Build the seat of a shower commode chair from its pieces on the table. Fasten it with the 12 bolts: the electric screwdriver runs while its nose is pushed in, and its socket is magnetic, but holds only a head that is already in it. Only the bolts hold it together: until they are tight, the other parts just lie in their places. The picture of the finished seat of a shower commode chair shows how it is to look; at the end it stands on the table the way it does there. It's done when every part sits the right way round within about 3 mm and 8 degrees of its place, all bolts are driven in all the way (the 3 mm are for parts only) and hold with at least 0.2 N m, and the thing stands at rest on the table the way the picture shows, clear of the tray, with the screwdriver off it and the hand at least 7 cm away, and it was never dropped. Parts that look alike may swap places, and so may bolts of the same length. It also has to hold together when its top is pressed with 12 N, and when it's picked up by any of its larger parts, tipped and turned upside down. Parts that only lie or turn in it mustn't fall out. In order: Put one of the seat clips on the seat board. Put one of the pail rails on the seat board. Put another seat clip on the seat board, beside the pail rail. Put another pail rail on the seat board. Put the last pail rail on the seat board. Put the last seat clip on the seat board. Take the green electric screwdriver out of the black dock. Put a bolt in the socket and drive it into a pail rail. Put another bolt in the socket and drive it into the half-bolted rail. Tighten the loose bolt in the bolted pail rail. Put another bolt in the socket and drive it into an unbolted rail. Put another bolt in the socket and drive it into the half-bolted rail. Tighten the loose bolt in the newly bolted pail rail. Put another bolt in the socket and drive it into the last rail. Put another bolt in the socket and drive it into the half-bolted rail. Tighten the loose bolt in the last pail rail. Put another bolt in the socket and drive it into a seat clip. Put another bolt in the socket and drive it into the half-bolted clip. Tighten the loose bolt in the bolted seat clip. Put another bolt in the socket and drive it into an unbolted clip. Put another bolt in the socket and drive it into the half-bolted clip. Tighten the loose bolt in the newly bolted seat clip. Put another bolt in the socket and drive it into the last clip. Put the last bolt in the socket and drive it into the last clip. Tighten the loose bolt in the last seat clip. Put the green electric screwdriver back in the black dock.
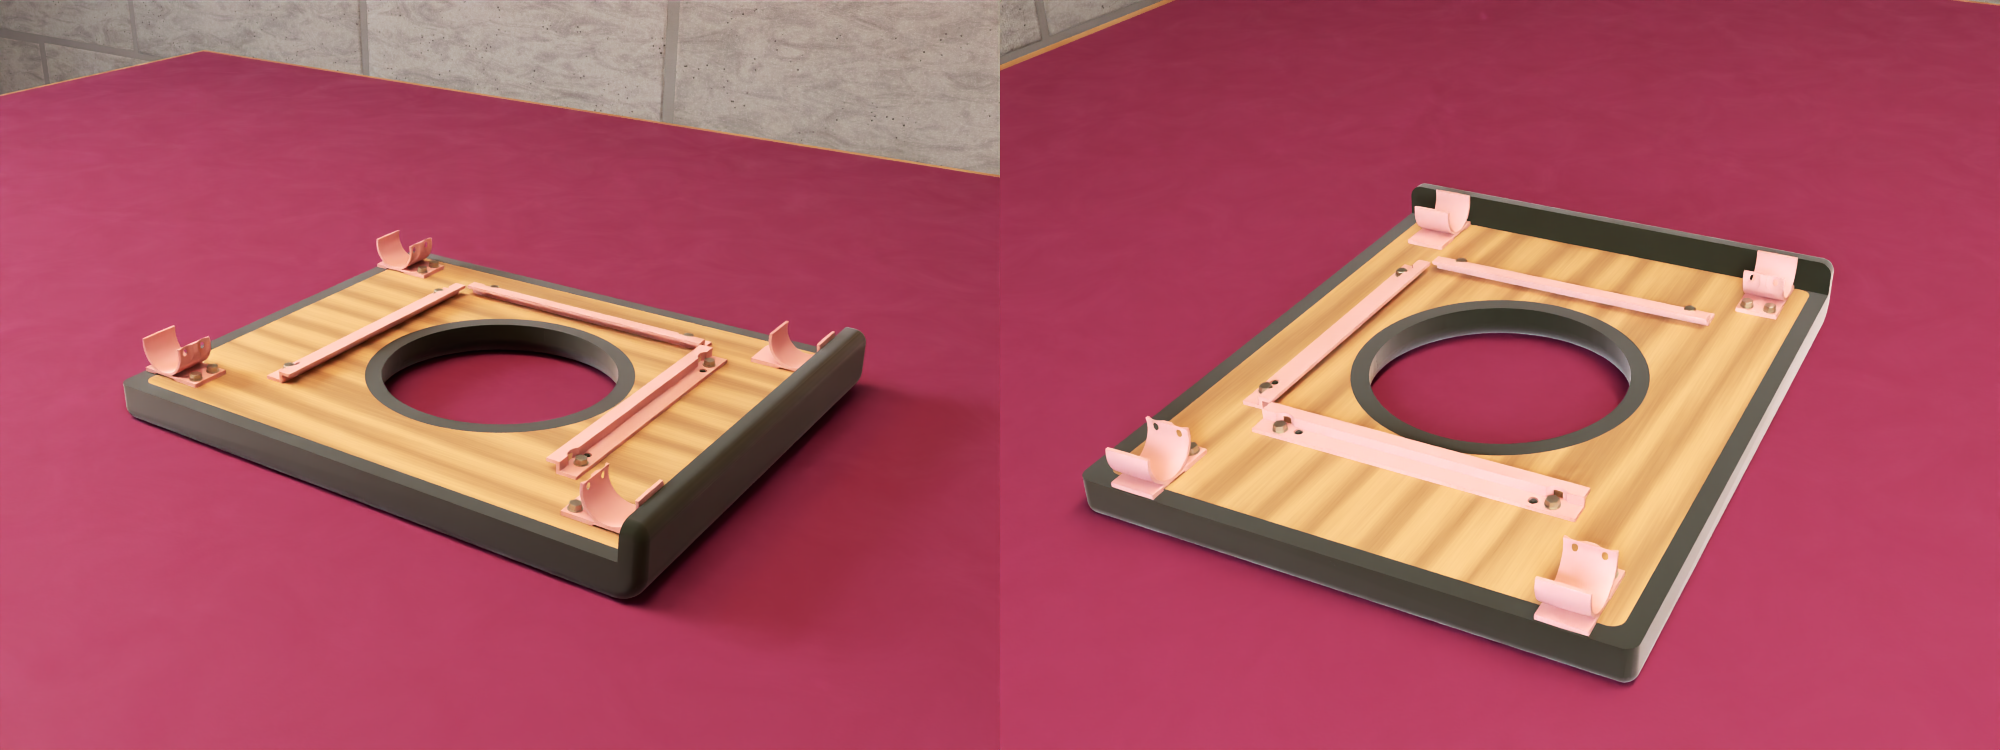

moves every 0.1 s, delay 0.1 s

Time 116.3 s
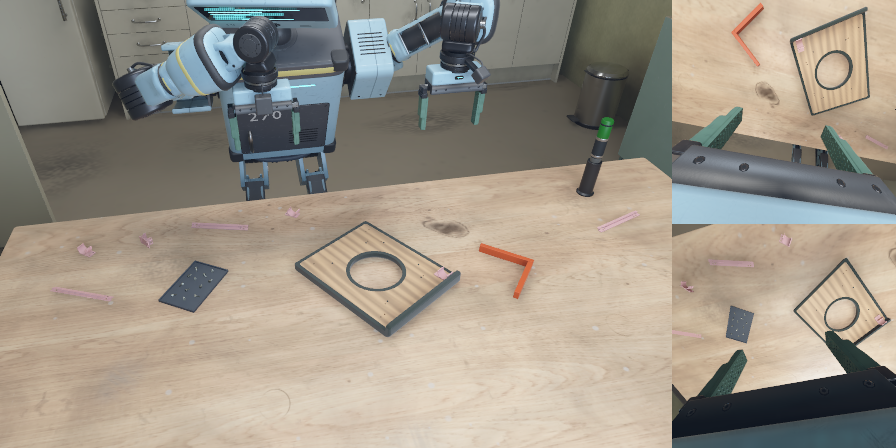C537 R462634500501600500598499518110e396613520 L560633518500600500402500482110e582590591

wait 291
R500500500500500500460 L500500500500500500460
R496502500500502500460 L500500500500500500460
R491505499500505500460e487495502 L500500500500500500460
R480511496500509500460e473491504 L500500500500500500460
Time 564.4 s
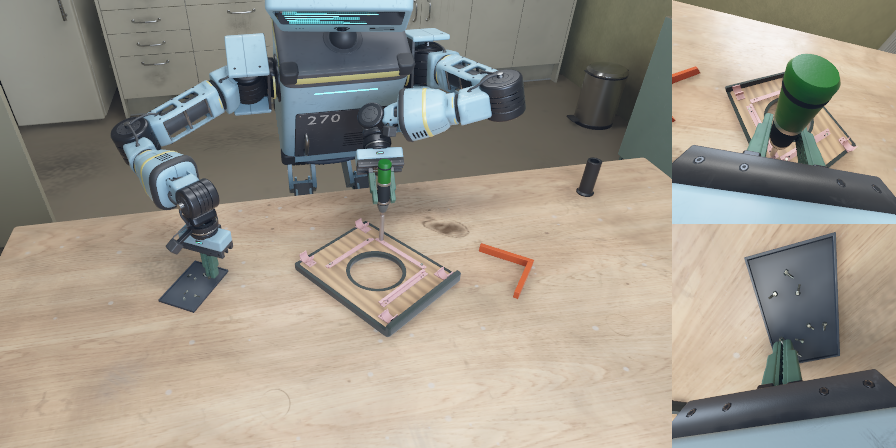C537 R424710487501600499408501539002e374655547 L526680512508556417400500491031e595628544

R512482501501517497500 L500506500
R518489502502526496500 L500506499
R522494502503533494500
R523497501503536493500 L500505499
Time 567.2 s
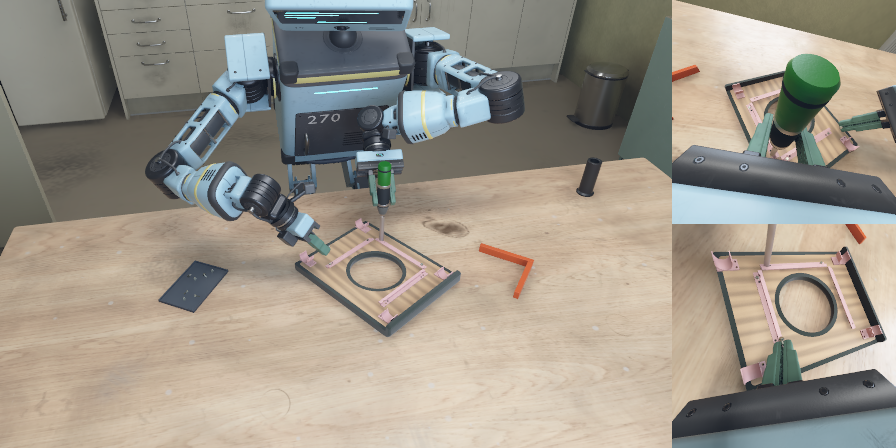C537 R494702493565576506547466418002e397674534 L526682512508556417400500490031e594629544

R524499501525527495500
R522501500523524496500
R519507501518518497500
R514513501511511498500
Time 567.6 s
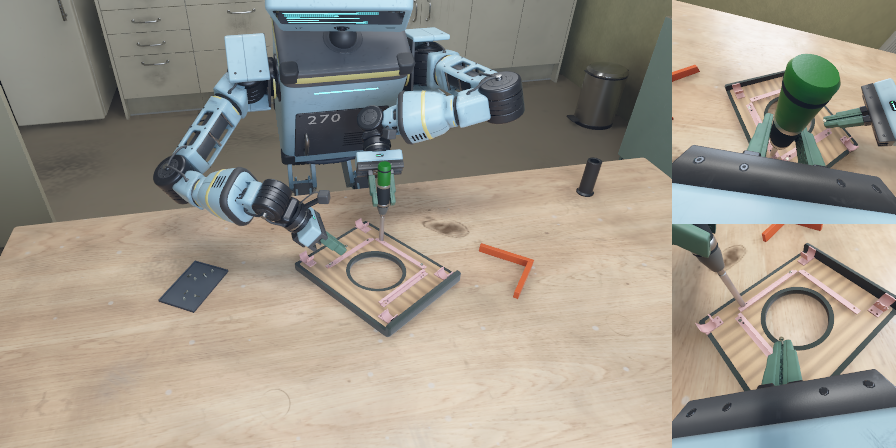C537 R504703494572570507512497401002e402677533 L526682512508556417400500490031e594629544

R510518500505505499500
R506518499
R504512499
R502508500
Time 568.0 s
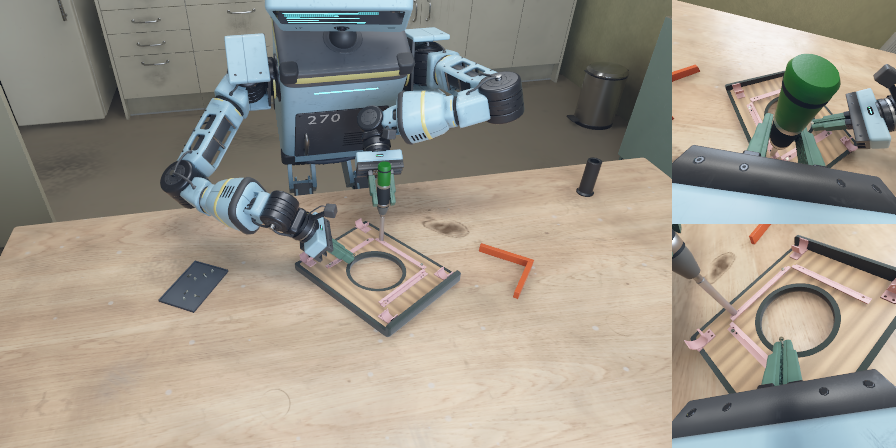C537 R507709494572569507510499400002e404680534 L526682512508556417400500490031e594629544

R500507500
R500506500
R500504499
R500503499
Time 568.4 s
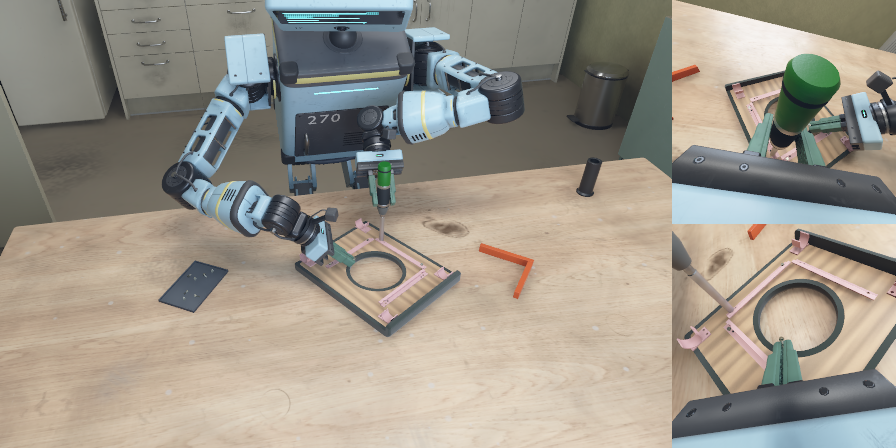C537 R507711494572569507510499400002e405681534 L526682512508556417400500490031e594629544

hold
hold
hold
hold
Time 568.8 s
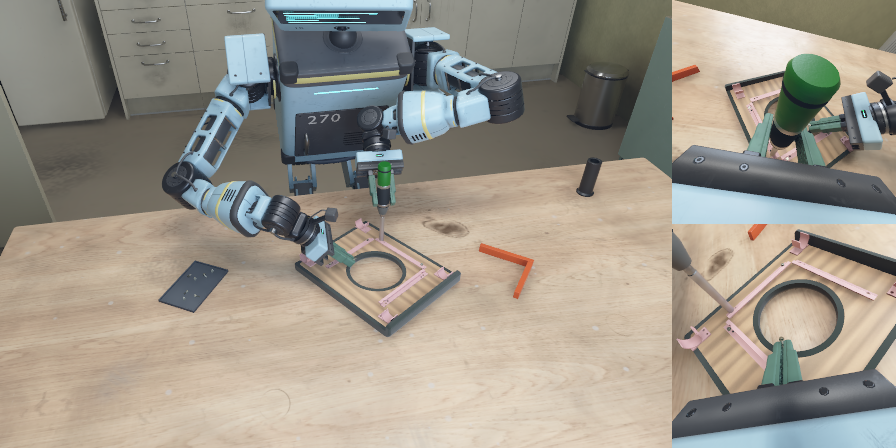C537 R507711494572569507510499400002e405681534 L526682512508555417400500490031e594629544

hold
hold
hold
hold
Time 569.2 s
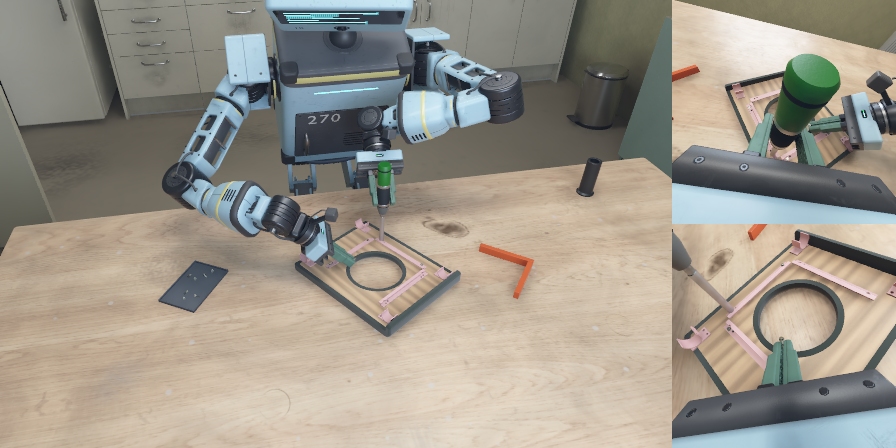C537 R507711494572569507510499400002e405681534 L526682512508555417400500490031e594629544

hold
hold
hold
hold
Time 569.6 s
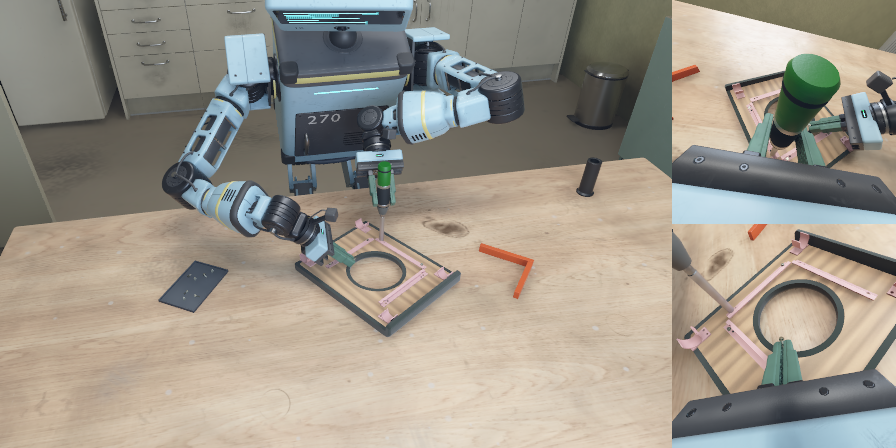C537 R507711494572569507510499400002e405681534 L526682512508555417400500490031e594629544

hold
L500504499
L500500499
L500496500
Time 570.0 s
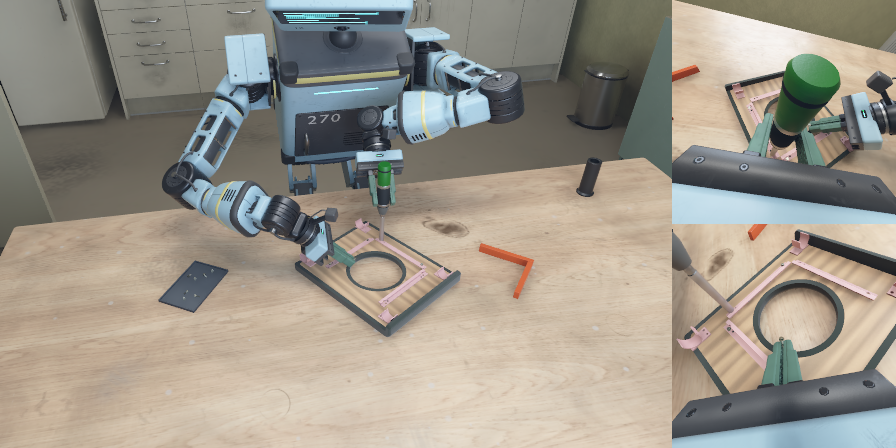C537 R507711494572569507510499400002e405681534 L526681512508556417400500490031e595629544

L500494500
L500492500
L501488499
L506489495
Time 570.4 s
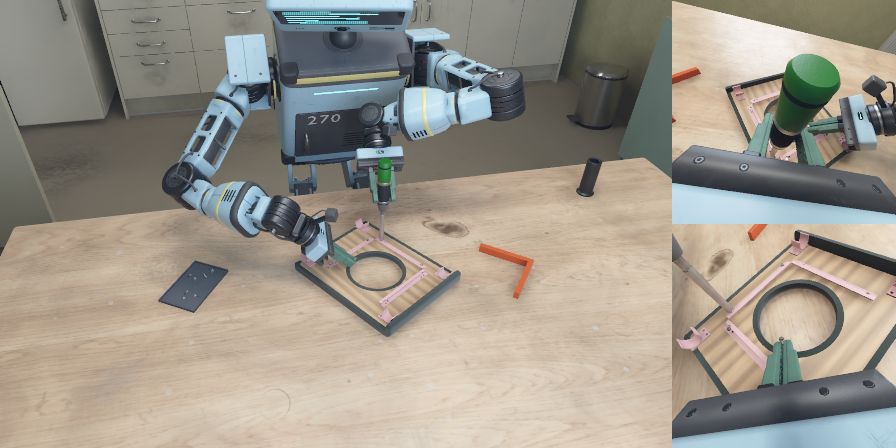C537 R507711494572569507510499400002e405681534 L527678512508556418400500491031e595627545

L517493485
L527496475
L531498469
L531498467
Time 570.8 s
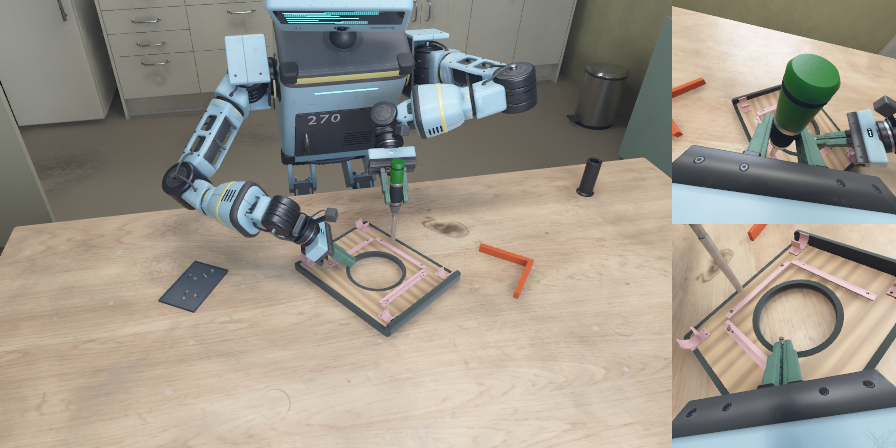C537 R507711494572569507510499400002e405681534 L536676503508556418400500490031e606625551

L530497466
L528497470
L521502478
L512506487
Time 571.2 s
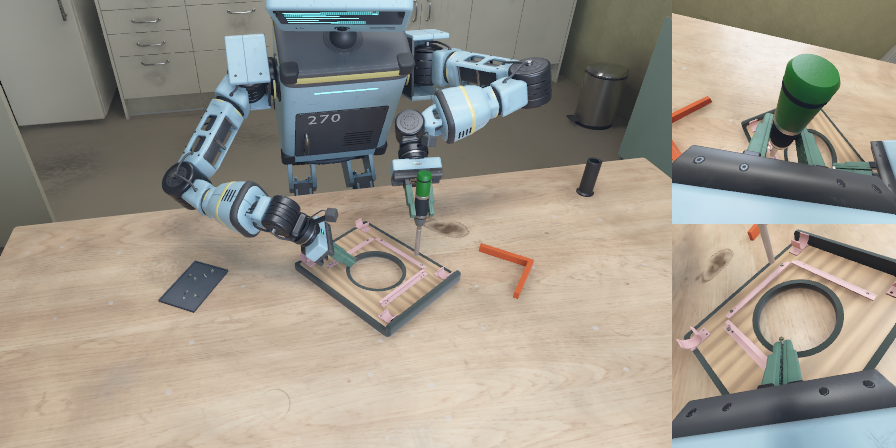C537 R507711494572569507510499400002e405681534 L548676490508556418400500491031e615626557

L505506494
L501505498
Le498498499
L499502500
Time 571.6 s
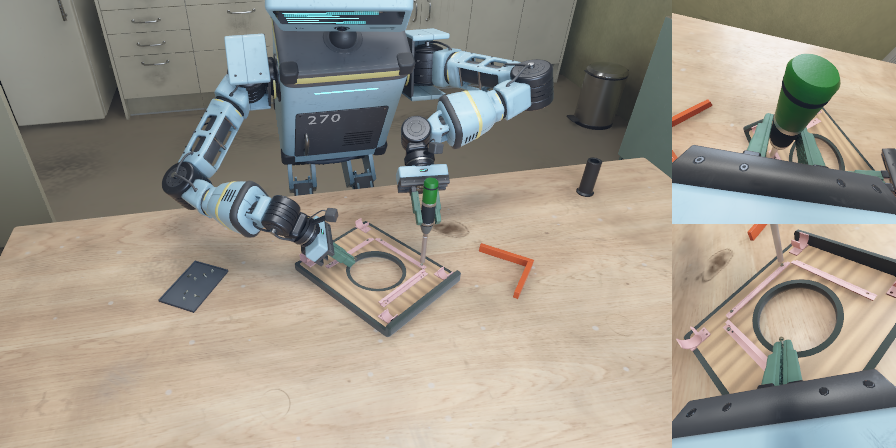C537 R507711494572569507510499400002e405681534 L549678488508556418400500491031e615627557

L499501499
hold
L500501499
L500502500
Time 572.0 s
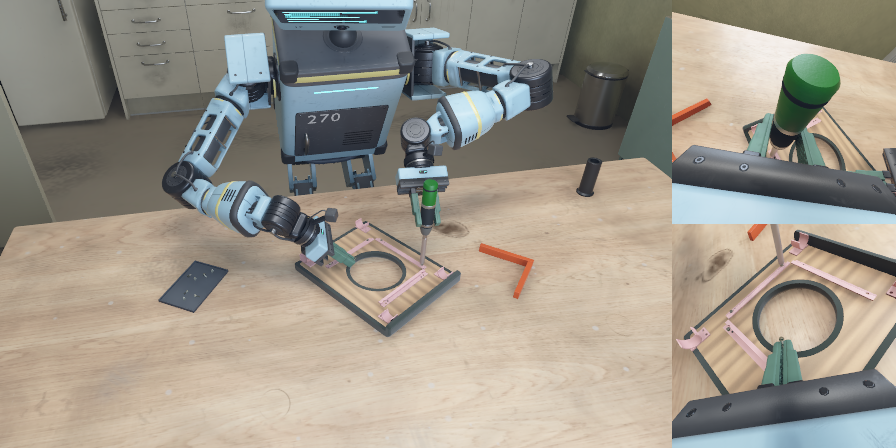C537 R507711494572569506510499400002e405681534 L549679488508556418400500491031e615627557

L500502500
L500502500
L500503500
L499504500
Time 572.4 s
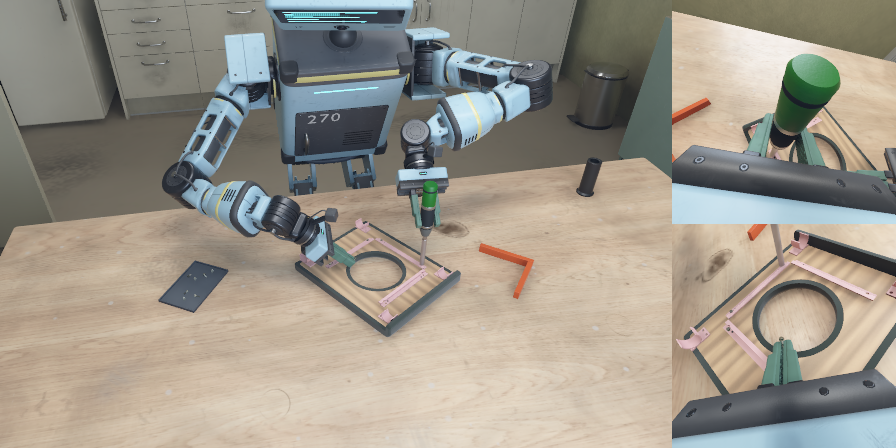C537 R507711494572569506510499400002e405681534 L549680488508556418400500491031e615628556

L499504500
L499506500
L500507500
hold
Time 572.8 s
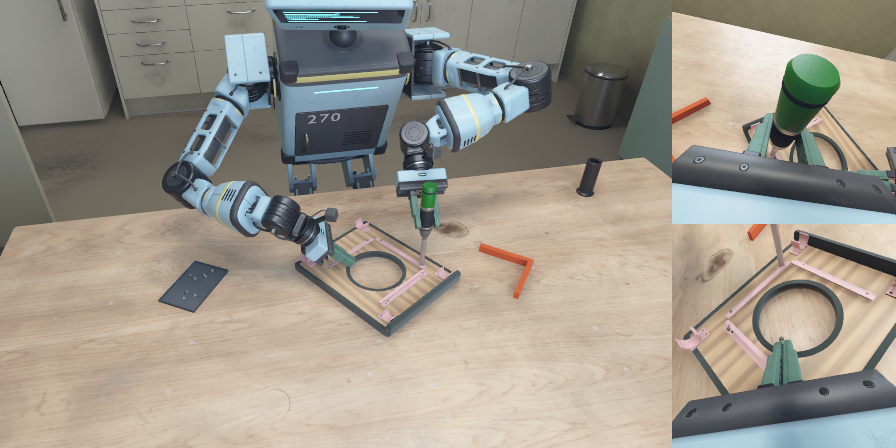C537 R507711494572569506510499400002e405681535 L549681488508556417400501491031e614628556

L500506500
L500506500
L500506500
L500506499
